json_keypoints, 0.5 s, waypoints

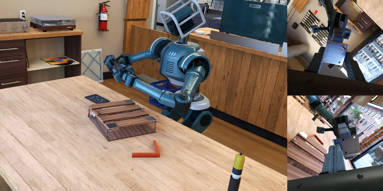R 423 -12 260, 1 100 -1, 50 0 87, 0. L 437 11 282, 0 -100 1, 87 0 -50, 44. Base. Camera 1005 1677 803, -38 -85 -36, -92 38 8
{"right": {"points": [421.8, -132.2, 260.9, 417.6, -12.2, 251.3, 427.5, -12.2, 268.6]}, "left": {"points": [436.6, 130.9, 280.7, 464.3, 10.8, 266.0, 409.1, 11.1, 297.8]}, "base": [0.0, 0.0, 0.000]}

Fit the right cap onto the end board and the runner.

{"right": {"points": [422.3, -136.4, 260.8, 414.1, -16.5, 244.4, 432.0, -16.4, 275.7]}, "left": {"points": [436.4, 130.9, 280.7, 460.0, 10.9, 268.4, 413.4, 11.0, 295.2]}, "base": [0.0, 0.1, 0.000]}
